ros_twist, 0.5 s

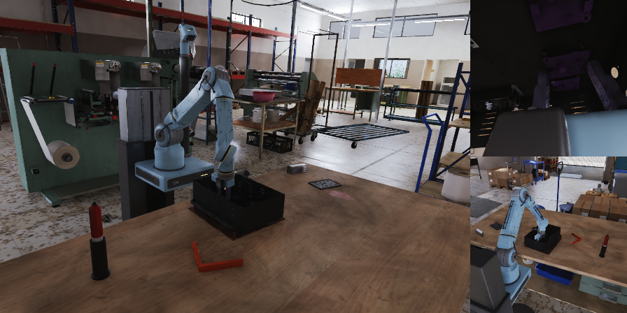R 520 -25 54, -2 12 -99, -100 8 3, 51. Base. Camera 1336 -830 559, -67 69 -28, 71 70 4

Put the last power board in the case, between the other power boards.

twist: {linear: {x: 0.003, y: 0.003, z: -0.025}, angular: {x: -0.03, y: 0.00, z: 0.00}}
gripper: {position: 0.047}
cmd_vel: {linear: {x: 0.000, y: 0.000}, angular: {z: 0.000}}
